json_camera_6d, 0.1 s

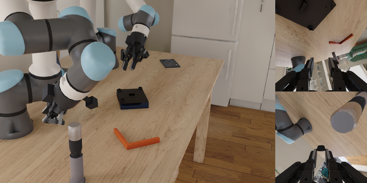R -247 61 921, -58 48 66, 13 85 -50, 20. L -37 -115 1438, -29 90 -31, 79 4 -61, 36. Camera 658, 2 -92 -39
{"right": {"position": [-0.247, 0.061, 0.921], "rotation": [0.806, 0.205, 0.556, 0.130, 0.854, -0.503], "gripper": 0.020}, "left": {"position": [-0.037, -0.115, 1.438], "rotation": [0.542, 0.425, 0.725, 0.789, 0.038, -0.613], "gripper": 0.036}}

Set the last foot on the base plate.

{"right": {"position": [-0.231, 0.015, 0.939], "rotation": [0.808, 0.076, 0.585, 0.183, 0.910, -0.372], "gripper": 0.000}, "left": {"position": [-0.031, -0.134, 1.431], "rotation": [0.580, 0.548, 0.603, 0.755, -0.084, -0.650], "gripper": 0.036}}
